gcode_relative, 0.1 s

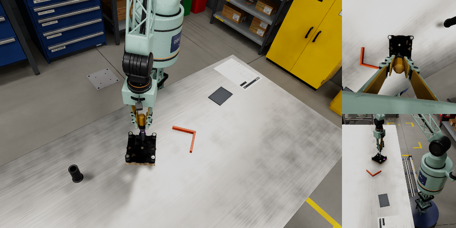R 327 -646 202, 2 3 -100, -91 -41 -3, 32. Base. Camera 683 -1148 1011, -26 59 -76, 86 51 9

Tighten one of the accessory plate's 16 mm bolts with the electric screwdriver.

G91 G1 X0.3 Y-0.1 Z-0.7 A0.0 B0.0 C0.0 S0.0
